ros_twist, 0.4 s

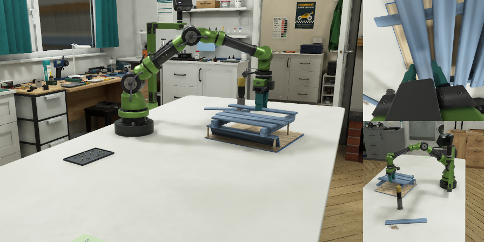R 499 213 113, -1 -1 -100, -15 -99 1, 43. Camera 847 -1303 430, -42 88 -24, 90 43 0

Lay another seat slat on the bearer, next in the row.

twist: {linear: {x: 0.019, y: -0.003, z: -0.019}, angular: {x: 0.00, y: -0.01, z: -0.11}}
gripper: {position: 0.020}
